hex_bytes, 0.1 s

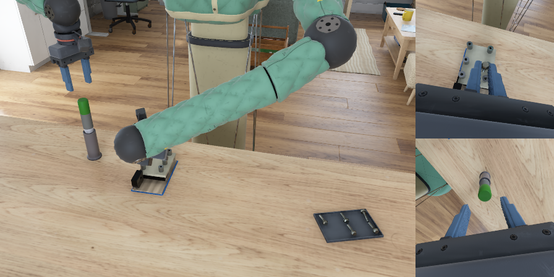R -374 456 978, 0 100 0, -56 0 -83, 56. L -149 612 858, 11 63 77, 98 5 -19, 14. Base. Camera 721, 0 55 83, 100 0 0

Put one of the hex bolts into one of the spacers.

8008008008008008007E47B582681A800800800EB9800800800
